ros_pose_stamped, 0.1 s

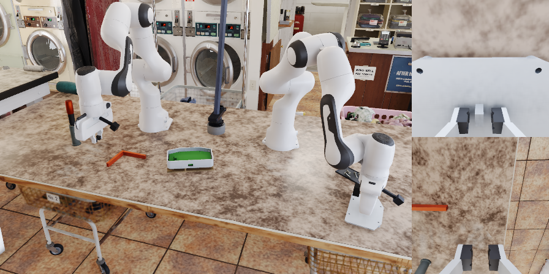R 620 -321 202, 0 0 -100, 100 -2 0, 17. L 526 720 29, 0 0 -100, 98 -20 0, 23. Camera 1658 477 808, -85 -28 -44, -31 95 0
right_pose: {position: {x: 0.6199, y: -0.3212, z: 0.2016}, orientation: {x: 0.715, y: 0.699, z: -0.001, w: 0.001}}
right_gripper: {position: 0.0165}
left_pose: {position: {x: 0.5258, y: 0.7201, z: 0.0293}, orientation: {x: 0.773, y: 0.634, z: 0.000, w: 0.000}}
left_gripper: {position: 0.0232}

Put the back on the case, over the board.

left_pose: {position: {x: 0.5259, y: 0.7199, z: 0.0294}, orientation: {x: 0.773, y: 0.634, z: 0.000, w: 0.000}}
left_gripper: {position: 0.0002}
